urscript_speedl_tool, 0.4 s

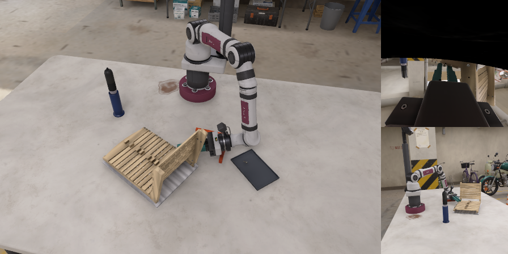R -38 719 617, -98 16 -7, 7 0 -100, 12. Camera 765, 0 70 71, 100 1 0

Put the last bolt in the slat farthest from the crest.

speedl(in_tool([-0.013, 0.000, -0.002, 0.00, 0.02, 0.01]), a=5)
rq_move(216)
